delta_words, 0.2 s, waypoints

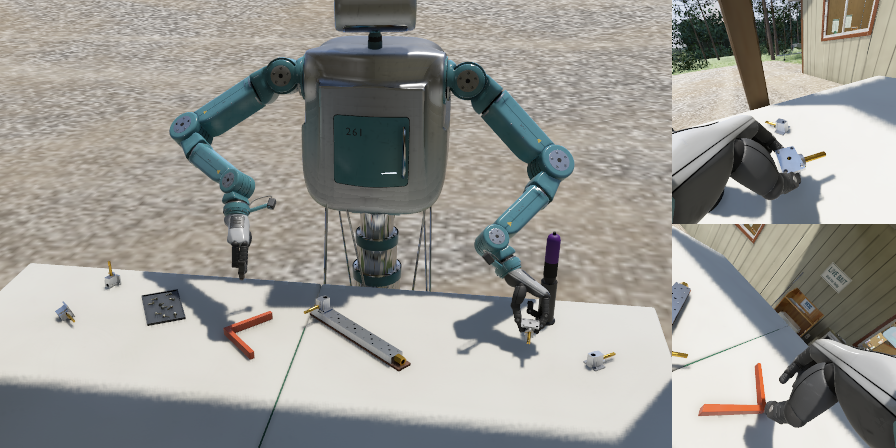R -246 938 1696, 0 98 -21, 1 -21 -98, 19, tips 15 23 124, 15 70 125, 7 44 74. L 427 1023 1558, -13 82 -55, -97 1 24, 8, tips 16 -31 123, 16 -62 124, 6 -45 63. Base. Camera 1841, -1 43 90, 100 2 0

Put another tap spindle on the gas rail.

R right 5 up 1 cw 1 tipright 2 open 1t500501500i500500500m500500500 L left 8 up 2 away 2 cw 1 tipleft 2 close 8t501492498i501508498m500500500 B500500500
